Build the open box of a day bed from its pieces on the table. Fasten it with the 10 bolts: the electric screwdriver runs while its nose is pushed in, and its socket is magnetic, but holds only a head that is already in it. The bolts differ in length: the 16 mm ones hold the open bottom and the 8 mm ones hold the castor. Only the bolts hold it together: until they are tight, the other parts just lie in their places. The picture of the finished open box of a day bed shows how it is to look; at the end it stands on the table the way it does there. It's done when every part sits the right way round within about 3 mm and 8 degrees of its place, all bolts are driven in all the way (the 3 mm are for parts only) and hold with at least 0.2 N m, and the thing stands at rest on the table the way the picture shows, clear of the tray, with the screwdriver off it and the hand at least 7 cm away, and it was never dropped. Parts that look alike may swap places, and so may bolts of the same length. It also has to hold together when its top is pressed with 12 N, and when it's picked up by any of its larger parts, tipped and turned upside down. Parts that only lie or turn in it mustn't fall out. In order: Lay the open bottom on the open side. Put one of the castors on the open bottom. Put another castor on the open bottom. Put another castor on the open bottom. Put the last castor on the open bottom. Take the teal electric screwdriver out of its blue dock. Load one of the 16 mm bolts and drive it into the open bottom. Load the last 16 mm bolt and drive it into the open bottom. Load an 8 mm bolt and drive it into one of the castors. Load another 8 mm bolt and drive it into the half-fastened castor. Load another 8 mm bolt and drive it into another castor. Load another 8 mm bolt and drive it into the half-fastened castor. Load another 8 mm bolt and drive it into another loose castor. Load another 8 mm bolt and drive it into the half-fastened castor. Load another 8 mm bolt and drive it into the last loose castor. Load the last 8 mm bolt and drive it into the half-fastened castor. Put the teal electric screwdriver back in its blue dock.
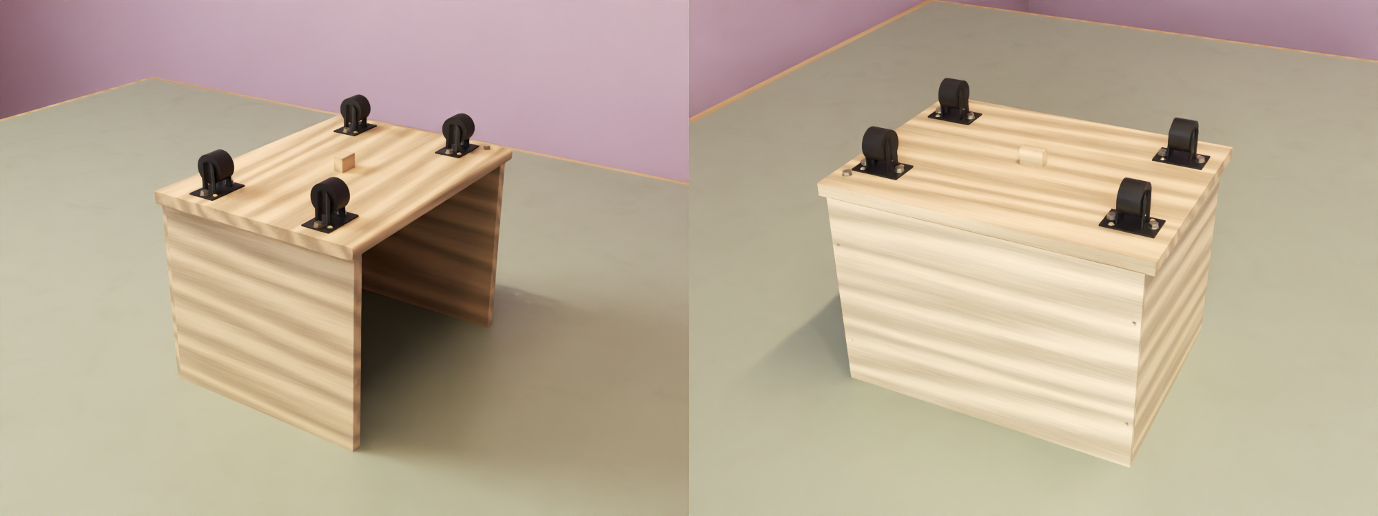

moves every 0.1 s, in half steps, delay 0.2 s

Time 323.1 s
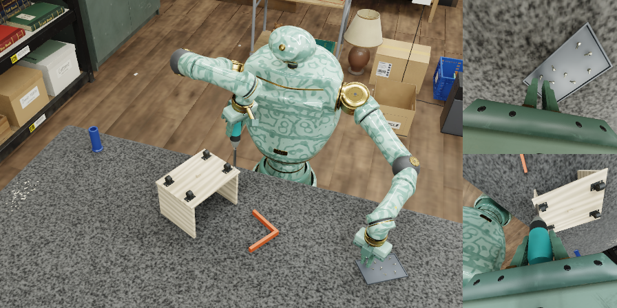C541 R509745558483597519424500435037e466702597 L621828484501600500573500431011e659773545

hold
hold
hold
hold
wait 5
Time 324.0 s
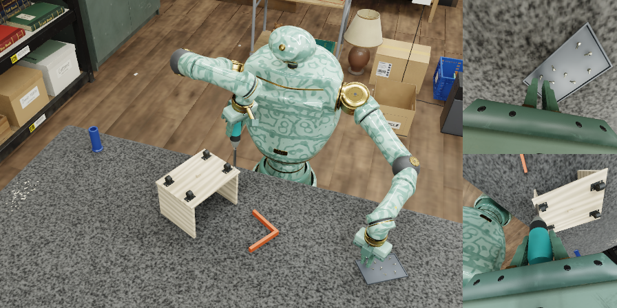C541 R509745558483597519424500435037e466702597 L621828484501600500573500431011e659773545

hold
hold
hold
hold
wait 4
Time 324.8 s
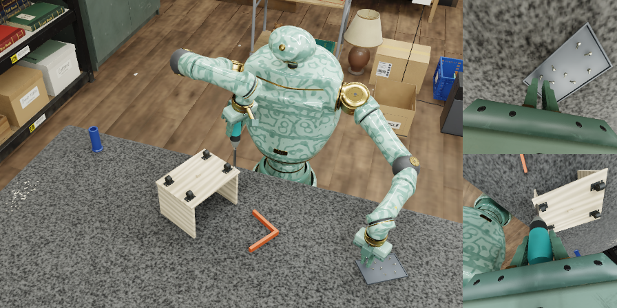C541 R509745558483597519424500435037e466702597 L621828484501600500573500431011e659773545

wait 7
L500500500
R502500501 L500504500
R500502503 L499508502
R500502503 L499510502
R500500500 L500508500
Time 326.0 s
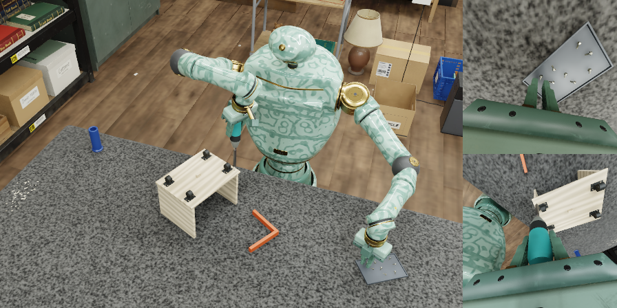C541 R509746558483597519424500435037e465702596 L621829484501600500573500431011e659774545

R500500500 L502506501500500500490
L502504501
R503498502
hold
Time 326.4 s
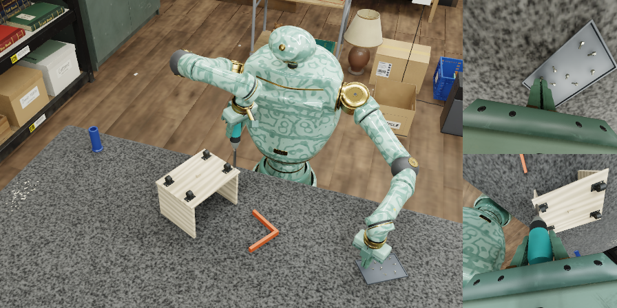C541 R509747558483597519424500435037e465702596 L621831484501600500573500431002e658774545

R502498504
R499498504
R496498502
R497498498
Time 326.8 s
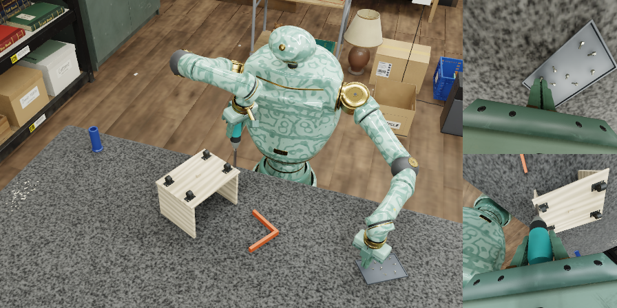C541 R509747558483597519424500435037e465702596 L621831484501600500573500431002e658774545

R499498494
R504498498
R506498502
hold
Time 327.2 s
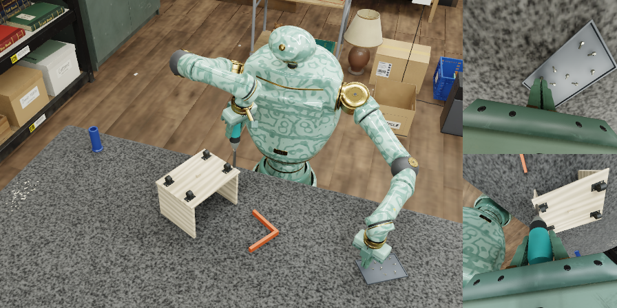C541 R509747557484597520424500435037e465702596 L621831484501600500573500431002e658774545

R500500503
hold
R499498502
hold
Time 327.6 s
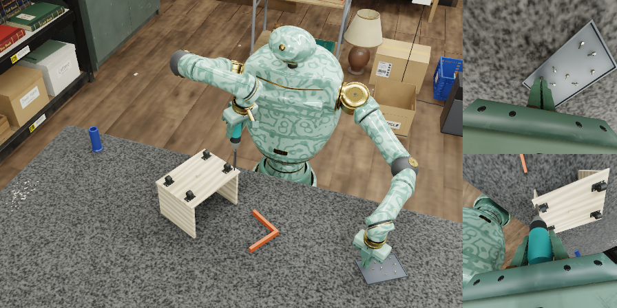C541 R509747558483597519424500435037e465703596 L621831484501600500573500431002e658774545

hold
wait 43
R500498500
R502502501
R502506501
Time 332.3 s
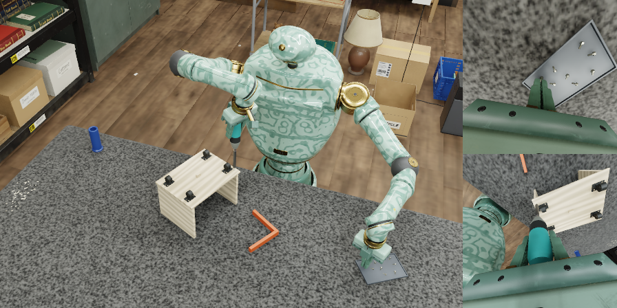C541 R509747558483597519424500435037e465703596 L621831484501600500573500431002e658774545

R502510501
R500512500
R500512500
R500514500
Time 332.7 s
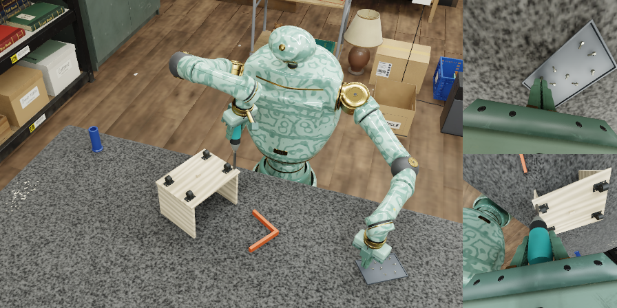C541 R509749558483597519424500435037e465704596 L621831484501600500573500431002e658774545

R500512500
R500510500
R500512500
hold
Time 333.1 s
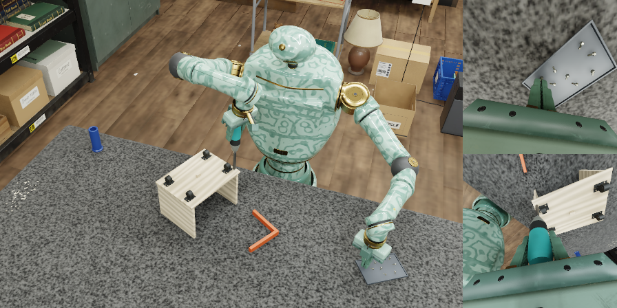C541 R509750558483597519424499435037e464704595 L621831484501600500573500431002e658774545

hold
hold
hold
R500512500
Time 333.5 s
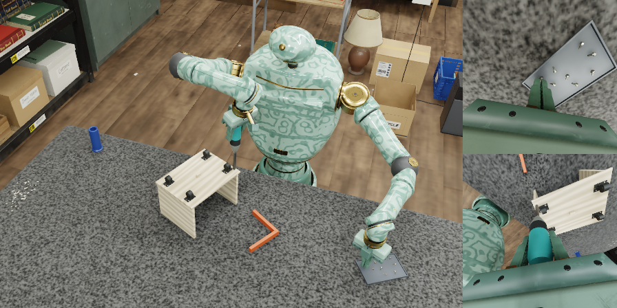C541 R509750558483597519424499435037e464705595 L621831484501600500573500431002e658775545

hold
hold
hold
R500512500
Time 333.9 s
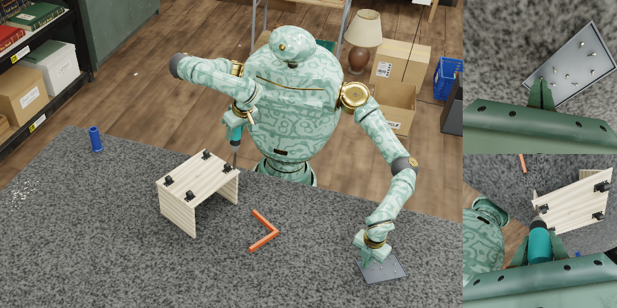C541 R509750558483597519424499436037e464705595 L621831484501600500573500431002e658775545

hold
hold
hold
hold
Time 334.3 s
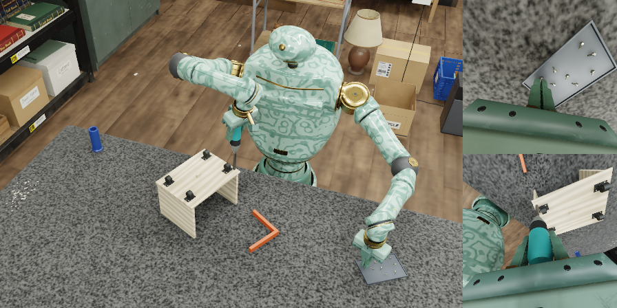C541 R509751558483597519424499436037e464705595 L621831484501600500573500431002e658775545

hold
hold
R500512500
hold
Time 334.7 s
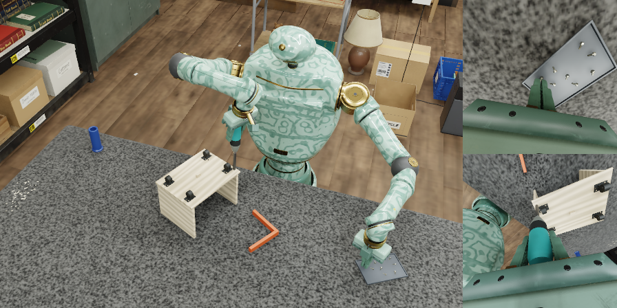C541 R509751558483597519424499436037e464705595 L621831484501600500573500431002e658775545

hold
hold
hold
hold
